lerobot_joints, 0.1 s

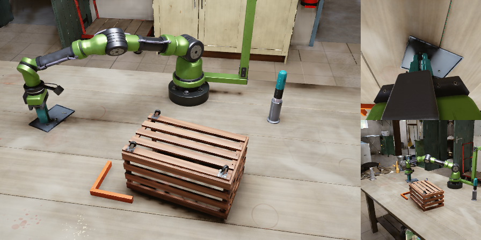R joints 44 67 -44 54 18 84 -29, 267 -510 19, -1 0 -100, -97 -25 1, 11. Camera 1207 175 805, -78 -14 -61, -16 99 -1
{"j1.pos": 43.9, "j2.pos": 67.3, "j3.pos": -43.7, "j4.pos": 54.4, "j5.pos": 17.8, "j6.pos": 84.4, "j7.pos": -28.8, "grip.pos": 11}

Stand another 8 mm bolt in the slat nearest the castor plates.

{"j1.pos": 43.8, "j2.pos": 65.7, "j3.pos": -43.9, "j4.pos": 56.5, "j5.pos": 17.4, "j6.pos": 84.2, "j7.pos": -29.8, "grip.pos": 9}
